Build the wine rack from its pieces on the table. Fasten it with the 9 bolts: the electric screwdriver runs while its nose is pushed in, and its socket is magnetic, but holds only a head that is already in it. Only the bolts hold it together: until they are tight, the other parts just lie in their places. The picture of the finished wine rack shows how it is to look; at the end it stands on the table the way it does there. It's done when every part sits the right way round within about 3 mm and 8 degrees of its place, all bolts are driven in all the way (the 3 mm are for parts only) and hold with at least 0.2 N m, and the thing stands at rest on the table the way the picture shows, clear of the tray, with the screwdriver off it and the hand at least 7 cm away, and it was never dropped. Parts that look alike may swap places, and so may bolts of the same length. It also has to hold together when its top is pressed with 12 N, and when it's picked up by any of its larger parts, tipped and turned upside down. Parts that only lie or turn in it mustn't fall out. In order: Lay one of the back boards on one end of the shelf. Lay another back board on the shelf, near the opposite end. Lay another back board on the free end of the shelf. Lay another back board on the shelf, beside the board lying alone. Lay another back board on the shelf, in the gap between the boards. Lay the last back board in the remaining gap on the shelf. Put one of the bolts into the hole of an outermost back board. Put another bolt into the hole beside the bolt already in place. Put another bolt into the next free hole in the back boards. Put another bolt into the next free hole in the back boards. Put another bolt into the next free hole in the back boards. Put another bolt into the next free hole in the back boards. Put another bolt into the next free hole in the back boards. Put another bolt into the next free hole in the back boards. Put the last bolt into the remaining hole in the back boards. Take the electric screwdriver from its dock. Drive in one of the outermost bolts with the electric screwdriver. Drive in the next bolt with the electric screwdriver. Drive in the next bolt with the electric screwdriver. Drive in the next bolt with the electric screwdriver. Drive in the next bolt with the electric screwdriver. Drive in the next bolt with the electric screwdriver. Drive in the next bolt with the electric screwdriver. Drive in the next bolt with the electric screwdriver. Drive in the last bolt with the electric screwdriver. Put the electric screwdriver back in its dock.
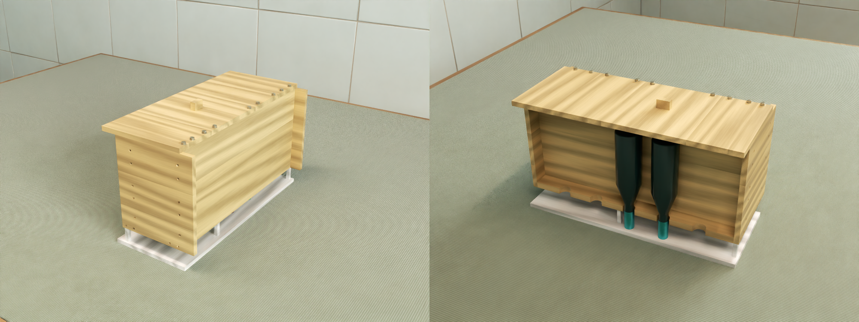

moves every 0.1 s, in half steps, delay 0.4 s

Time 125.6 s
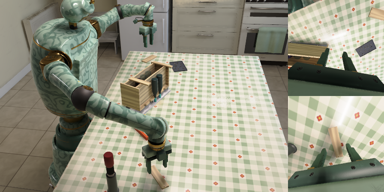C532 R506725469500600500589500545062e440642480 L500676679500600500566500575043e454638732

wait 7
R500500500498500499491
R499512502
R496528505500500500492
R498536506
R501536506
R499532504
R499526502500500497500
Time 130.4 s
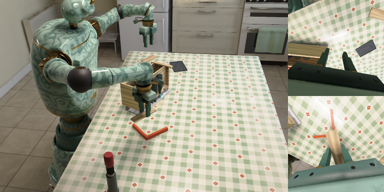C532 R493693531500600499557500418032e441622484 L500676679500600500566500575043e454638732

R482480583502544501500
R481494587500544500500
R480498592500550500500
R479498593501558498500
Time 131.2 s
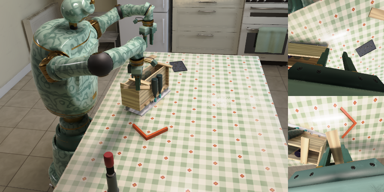C532 R485683570500600499482499402032e457618504 L500676679500600500566500575043e454638732

R492528532501522498500
R497534510501510498500
R498524499
R500508497
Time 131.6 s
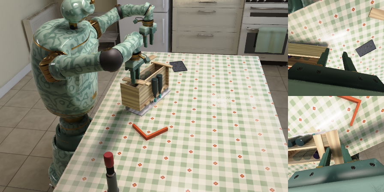C532 R482686586499600499447499415032e465621517 L500676679500600500566500575043e454638732

hold
hold
hold
hold
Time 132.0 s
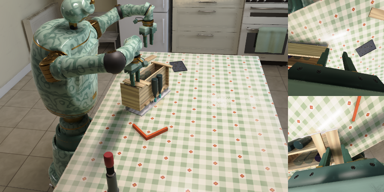C532 R482691587500600500443500418032e466624518 L500676679500600500566500575043e454638732

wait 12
R499504502
R499510502502500501500
R500512500
R500510500
R499506502
R499504502
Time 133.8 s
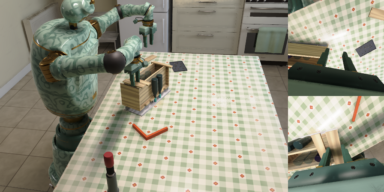C532 R482691588500600500443500418032e466625518 L500676679500600500566500575043e454638732

R498504499
hold
hold
hold
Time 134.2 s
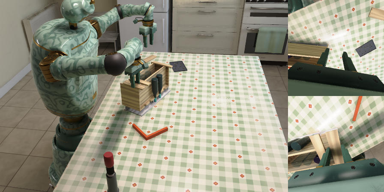C532 R482693588499600500443500418032e467626518 L500676679500600500566500575043e454638732

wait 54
R499502502500500500514 L498504509500496500506
R499502502500500500504 L499514527500484500500
L499528546500472500513
R500498500 L498540563500462500500
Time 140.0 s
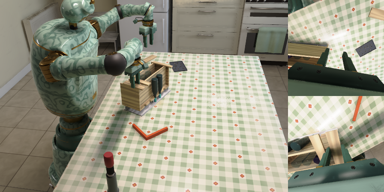C532 R482694587499600500443500418032e466626517 L500676679500600500566500575043e454638732

L497548574500456500513
L496550582500452500500
R498494499 L498550586501450498505
R498490499 L499552584501450498500
